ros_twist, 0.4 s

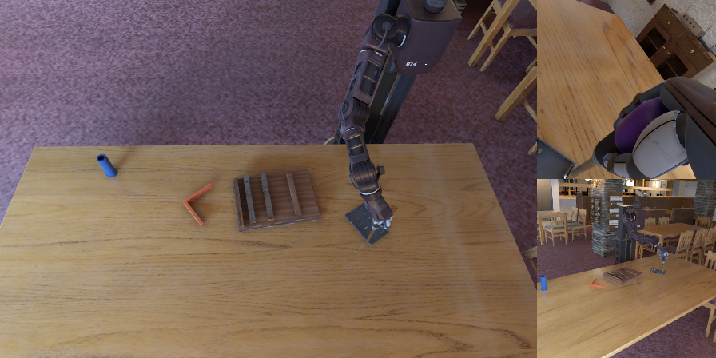R 668 -215 167, 4 10 -99, 84 53 9, 22, tips 13 21 104, 20 55 105, 5 57 105, -8 36 47, -18 35 43. Base. Camera 1120 -623 1180, -52 4 -85, 4 100 2

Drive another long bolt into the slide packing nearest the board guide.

twist: {linear: {x: -0.058, y: -0.016, z: -0.011}, angular: {x: -0.02, y: -0.37, z: 0.55}}
gripper: {position: 0.008}
thumb: {thumb_x: 0.000, thumb_y: 0.000, thumb_z: 0.000}
index: {index_x: 0.000, index_y: 0.000, index_z: 0.000}
middle: {middle_x: 0.000, middle_y: 0.000, middle_z: 0.000}
ring: {ring_x: 0.000, ring_y: 0.000, ring_z: 0.000}
little: {little_x: 0.000, little_y: 0.000, little_z: 0.000}
cmd_vel: {linear: {x: 0.000, y: 0.000}, angular: {z: 0.000}}
